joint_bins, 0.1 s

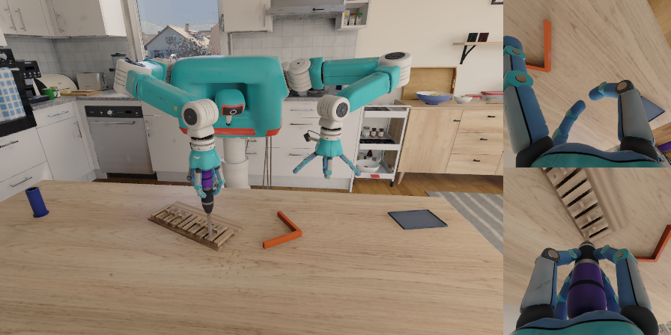R joints 95 14 -92 63 101 -75 -14, 495 19 178, 1 -1 -100, 17 98 -1, 29, tips 0 -21 123, 21 0 122, 0 21 122, -21 0 122. L joints 59 87 -72 128 -96 73 -125, 343 361 165, 0 0 -100, -100 0 0, 12, tips 0 13 111, 96 0 109, 0 -13 111, -96 0 108. Torso joints 477. Base. Camera 1140 234 535, -91 -12 -40, -13 99 -2

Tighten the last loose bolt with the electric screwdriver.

128 128 128 127 128 128 128 29 128 128 128 128 128 129 128 128 129 128 128 129 128 128 128 128 128 128 128 25 128 128 128 128 128 128 128 128 128 128 128 128 128 128 128 128
